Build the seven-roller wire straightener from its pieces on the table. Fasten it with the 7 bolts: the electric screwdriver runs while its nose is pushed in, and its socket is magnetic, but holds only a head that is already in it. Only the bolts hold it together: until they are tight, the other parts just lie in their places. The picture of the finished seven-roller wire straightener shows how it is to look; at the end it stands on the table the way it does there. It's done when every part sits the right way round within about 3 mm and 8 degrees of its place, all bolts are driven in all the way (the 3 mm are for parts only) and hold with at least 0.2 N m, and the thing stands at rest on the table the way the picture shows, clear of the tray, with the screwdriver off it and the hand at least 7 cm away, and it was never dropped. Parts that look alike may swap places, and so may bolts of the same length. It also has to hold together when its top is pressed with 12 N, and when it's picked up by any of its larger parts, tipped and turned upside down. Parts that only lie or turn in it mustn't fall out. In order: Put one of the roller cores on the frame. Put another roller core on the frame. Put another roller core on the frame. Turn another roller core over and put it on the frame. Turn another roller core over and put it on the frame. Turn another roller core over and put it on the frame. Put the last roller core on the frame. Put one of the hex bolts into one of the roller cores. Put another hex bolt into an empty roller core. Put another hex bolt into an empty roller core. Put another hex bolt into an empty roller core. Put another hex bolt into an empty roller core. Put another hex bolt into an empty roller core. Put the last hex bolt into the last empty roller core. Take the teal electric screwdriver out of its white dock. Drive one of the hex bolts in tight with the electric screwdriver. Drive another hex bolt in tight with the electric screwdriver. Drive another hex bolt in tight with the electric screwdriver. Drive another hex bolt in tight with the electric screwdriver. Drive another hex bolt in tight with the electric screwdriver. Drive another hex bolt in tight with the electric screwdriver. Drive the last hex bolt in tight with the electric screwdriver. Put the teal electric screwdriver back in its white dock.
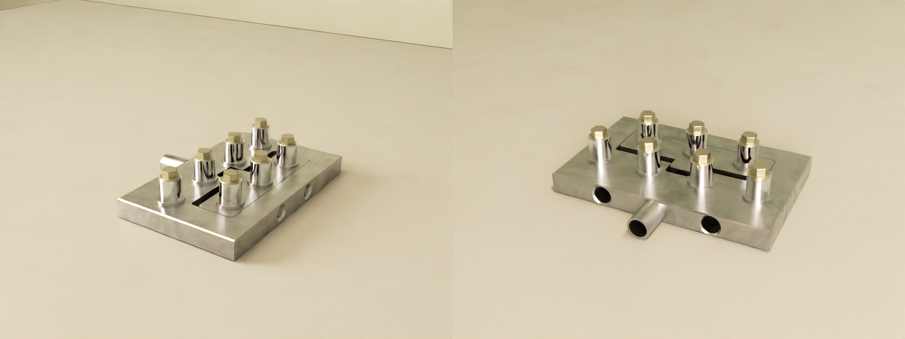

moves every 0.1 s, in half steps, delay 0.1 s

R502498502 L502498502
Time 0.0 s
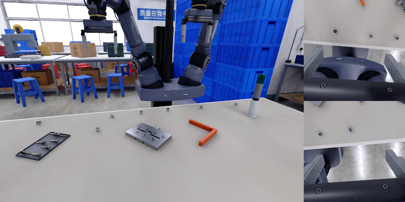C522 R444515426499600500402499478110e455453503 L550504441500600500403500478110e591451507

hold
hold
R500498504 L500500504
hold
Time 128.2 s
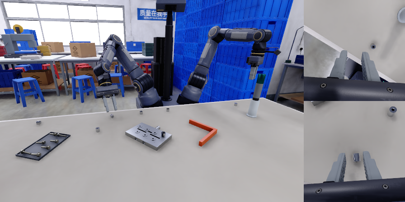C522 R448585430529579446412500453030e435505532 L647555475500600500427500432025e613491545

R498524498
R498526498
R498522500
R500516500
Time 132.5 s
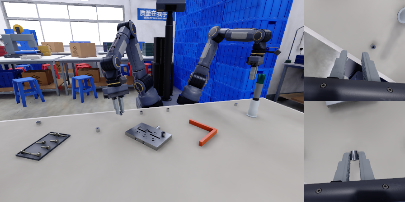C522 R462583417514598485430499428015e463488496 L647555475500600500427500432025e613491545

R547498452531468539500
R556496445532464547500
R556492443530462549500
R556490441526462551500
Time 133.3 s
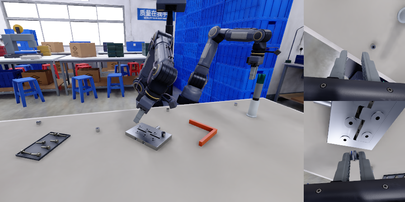C522 R485580393448584513475499403015e511503461 L647555475500600500427500432025e613491545

R540500447505470546500
R529506458504478534500
R519506472501486522500
R510506485499492512500
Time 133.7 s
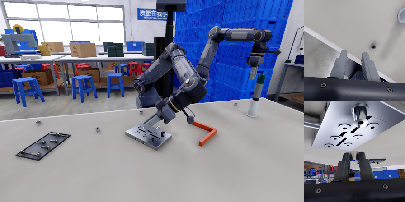C522 R493580383424565504494499400015e527517455 L647555475500600500427499432025e613491545

hold
R498500500500498500500
hold
hold
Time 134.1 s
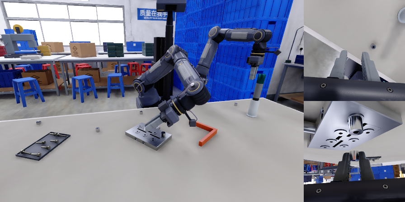C522 R494581382421562502497499400015e530520455 L647555475500600500427499432025e613491545

hold
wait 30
R494506501
R490514501
R490520501
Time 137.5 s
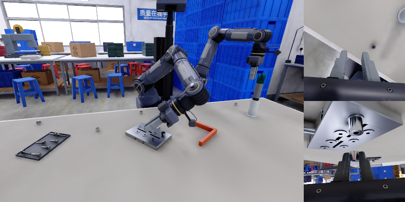C522 R494581382421562502497499400015e530520455 L647555475500600500427499432025e613491545

R494522501
R496518502
R498512502
R498504500
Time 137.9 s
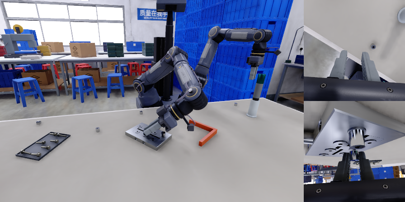C522 R493586382421562502497499400015e530521454 L647555475500600500427499432025e613491545

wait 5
R498500502500500500515
R498500502500500500511
hold
hold
hold
hold
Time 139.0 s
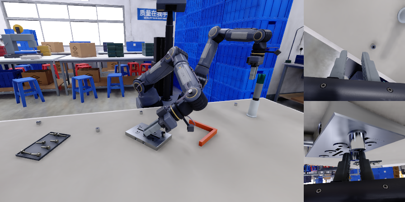C522 R493586382421562502497499400015e530522453 L647555475500600500427499432025e613491545

hold
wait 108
R498498500
R498488500
R498476500500500500504e500496504
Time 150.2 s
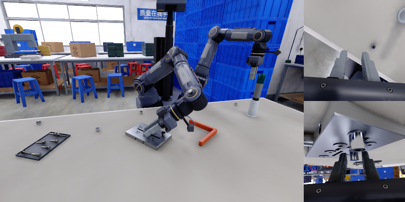C522 R493586382421562502497499400026e530522453 L647555475500600500427499432025e613491545

R492464503
R487460506500500498500
R473464509
R459476513500500496500
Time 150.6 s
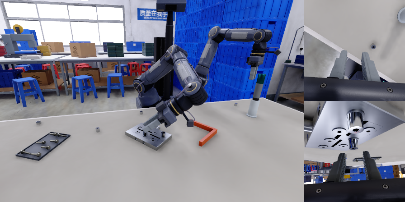C522 R492580382422562502497499400030e529519455 L647555475500600500427499432025e613491545

R443492515499502494500
R428500518499500492500
R416504520501500492500
R410506523501500492500e461470509
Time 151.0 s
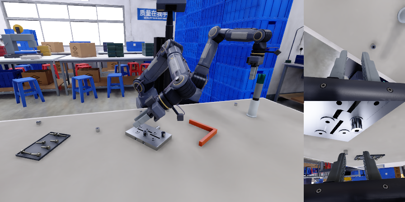C522 R481577385424565502497499400030e523512457 L647555475500600500427499432025e613491545

R410508525499500492500
R412508524499500492500
R408508525499500492500
R408510525499500492500
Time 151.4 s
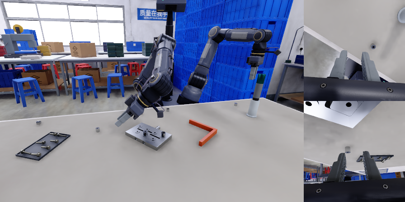C522 R462579389428569502497500400030e514506459 L647555475500600500427499432025e613491545

R416514522499500492500
R430516518499500494500
R451514514500500496500
R469510512500500496500e490500497
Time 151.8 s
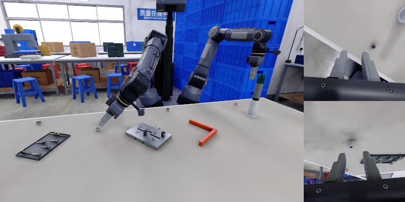C522 R445582394432573502497499400030e504502459 L647555475500600500427499432025e613491545

R485506508
hold
hold
R500498500
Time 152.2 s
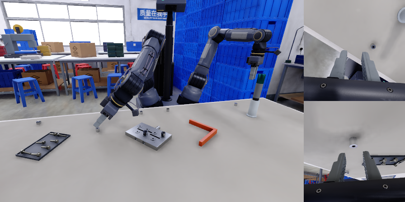C522 R441584395433574502497499400030e503502459 L647555475500600500427500432025e613491545

hold
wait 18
R498504502
R496516502
R496526502
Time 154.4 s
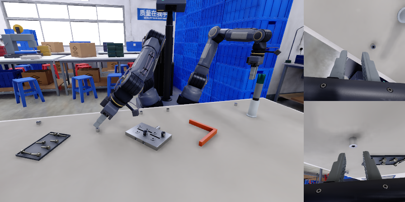C522 R441584395433574502497499400030e503502458 L647555475500600500427500432025e613491545

R498528500
R500524500
R500518500
R498512502
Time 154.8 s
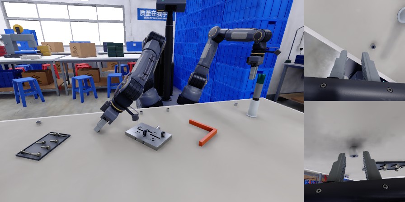C522 R441590395433574502497500400030e504504456 L647555475500600500427500432025e613491545

hold
hold
R500498500500500500479
hold
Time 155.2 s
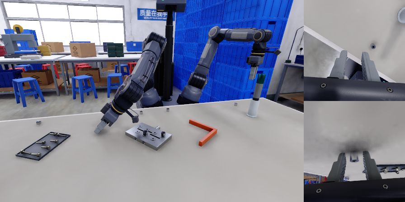C522 R441591395433574502497499400030e504505455 L647555475500600500427500432025e613491545

hold
hold
hold
hold
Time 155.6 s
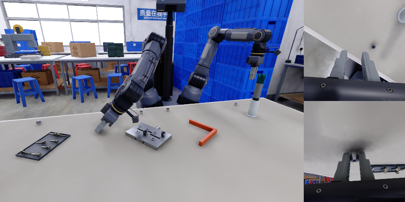C522 R441591395433574502497500400015e504505455 L647555475500600500427499432025e613491545

R498500502500500500493
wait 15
R498496502
R498486502
R500474500
R506464499500496500500
R516462498500492500500
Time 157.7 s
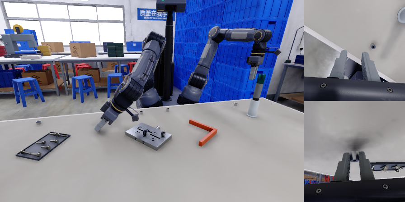C522 R441589395433574502497500400015e503504456 L647555475500600500427500432025e613491545

R530468497500484500500
R546478495500476500500
R566484492500466500500
R579486491500460500500
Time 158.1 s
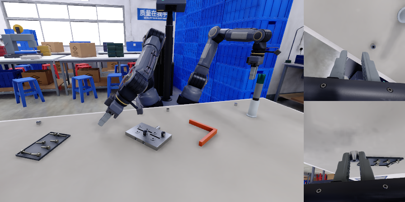C522 R447582394433574495507500400015e503499463 L647555475500600500427500432025e613491545

R587488490500456500500e518476550
R593488489500452500500
R598490491500450500500
R591496489500454498500
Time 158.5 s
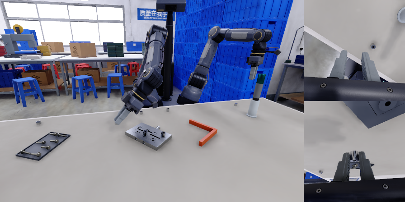C522 R466580392438574474538500408015e507494473 L647555475500600500427500432025e613491545

R581502491500458498500
R563506491500468500500
R543506493498478500500
R524506497500486500500
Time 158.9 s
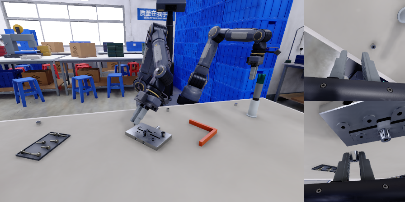C522 R483580390448574457564500423015e507492479 L647555475500600500427500432025e613491545

R510504501
R502500502500498498500
hold
hold
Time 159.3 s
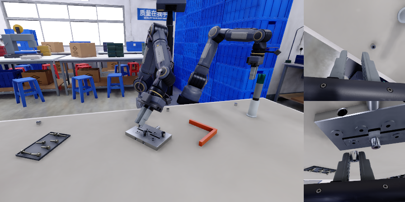C522 R486581389451574454568500427015e507492479 L647555475500600500427499432025e613491545

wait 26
R498504498
R494514497
R494522497
R494524499
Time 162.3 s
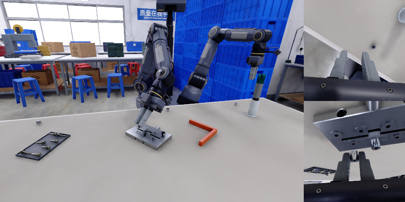C522 R486582389451574454568500427015e508492478 L647555475500600500427499432025e613491545

R496518500
R498512500e515508494
R498506500
hold
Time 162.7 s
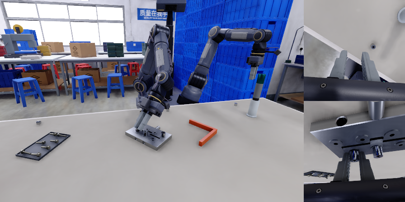C522 R485586388451574454568500427015e510494476 L647555475500600500427499432025e613491545

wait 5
R498500502500500500514
R498500502500500500511
hold
hold
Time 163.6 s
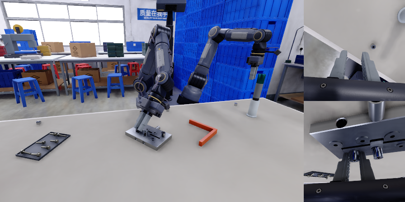C522 R485587388451574454568500427024e511494476 L647555475500600500427499432025e613491545

hold
hold
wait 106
R498492500
R498480500
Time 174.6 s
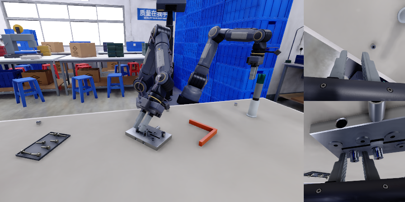C522 R485587388451574454568500427026e511494476 L647555475500600500427499432025e613491545

R498468502502500498504
R499462510505500495500
R498466520511500489500
R498480532518500480500
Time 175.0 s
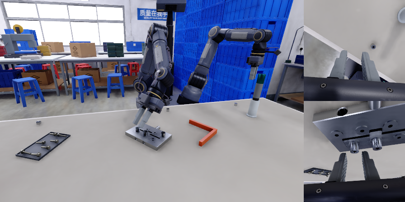C522 R485581389452576455568500427027e506492479 L647555475500600500427499432025e613491545

R496494549527502471500
R497506565536500462500
R499512577541500455500
R500512585545500453500
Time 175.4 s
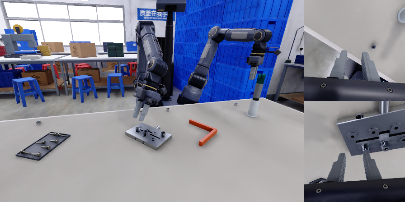C522 R485579398469590471568500427030e488488482 L647555475500600500427499432025e613491545

R502508590550500448500
R505506592550500446500
R505504594550500446500
R503504594550500448500
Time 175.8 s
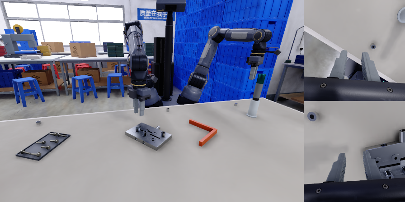C522 R485581416503600503568500427030e473488484 L647555475500600500427499432025e613491545

R502506588547500450500e493510473
R502510572539500457500
R501512556531500468500
R498510536520502480500
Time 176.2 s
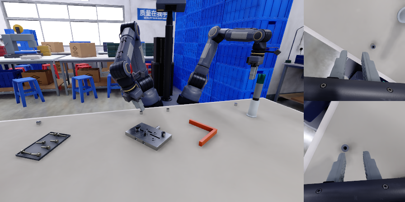C522 R485583433536587533568500427030e470490480 L647555475500600500427499432025e613491545

R499506522513502488500
R497502510505500495500
hold
hold
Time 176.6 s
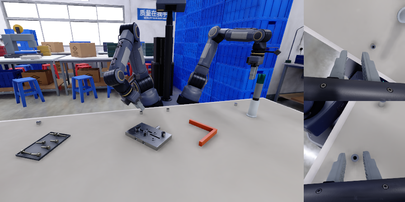C522 R485585438545579542568500426030e470492476 L647555475500600500427500432025e613491545

hold
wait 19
R500504502
R500514502
R500524502
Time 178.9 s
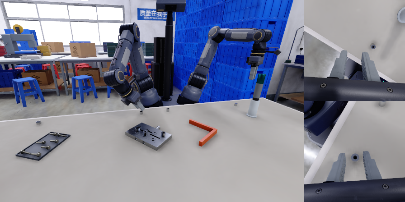C522 R485586438544579542568501427030e470492476 L647555475500600500427500432025e613491545

R500528502
R498524502
R500516502
R500508502
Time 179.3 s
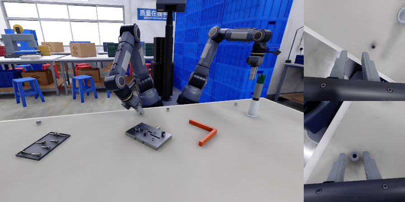C522 R485591438544579542568501427030e471493472 L647555475500600500427500432025e613491545

hold
hold
R498500502500500500479
hold
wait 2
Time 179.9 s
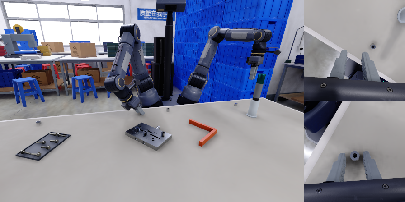C522 R485592439544579542568501427030e471493472 L647555475500600500427500432025e613491545

hold
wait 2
R500498500500500500493
hold
hold
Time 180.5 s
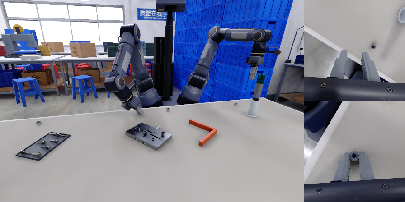C522 R485592438544579542568501427016e471493472 L647555475500600500427500432025e613491545

hold
hold
hold
R500500502
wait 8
R498498502
R498494502
R500488502498500500500
R500486500496500502500
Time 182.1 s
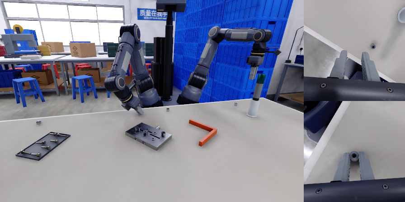C522 R485591438544579542568501427016e471493472 L647555475500600500427500432025e613491545

R500486500491502507500
R500492502484504516500
R500496502477506527500
R502502500470508536500
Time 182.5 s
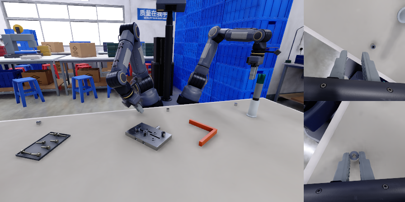C522 R485589438540584536567500426016e469491478 L647555475500600500427500432025e613491545

R502504500465508542500
R500504500461510549500
R498502500460510553500
R500500498458512553500
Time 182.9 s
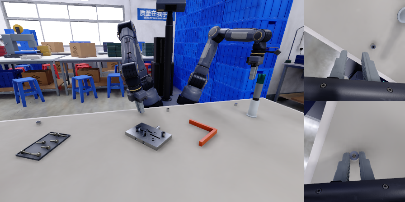C522 R486590438514598512562501422016e463488494 L647555475500600500427500432025e613491545

R500498498458512555500
R498496498460512555500
R496496500462512557500
R496494502462512557500
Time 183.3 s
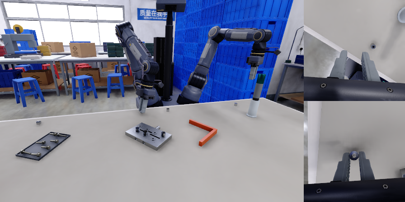C522 R486589438476596484556500417016e461488498 L647555475500600500427500432025e613491545

R498494502464512555500e621486466
R500498504471510548500
R500502504477508541500
R498506504485506526500
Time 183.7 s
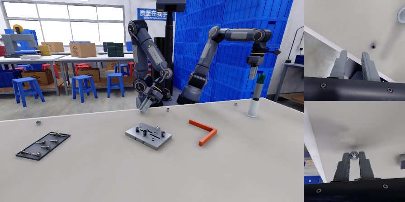C522 R487589438441573466550499413016e483486491 L647555475500600500427500432025e613491545

R498506502492504515500
R496508502
R498510502
hold
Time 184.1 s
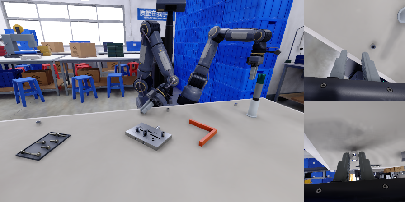C522 R487590438431562462547499412016e497487488 L647555475500600500427499432025e613491545

R498502502
hold
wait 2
R498502500500500500514
R498502500500500500507
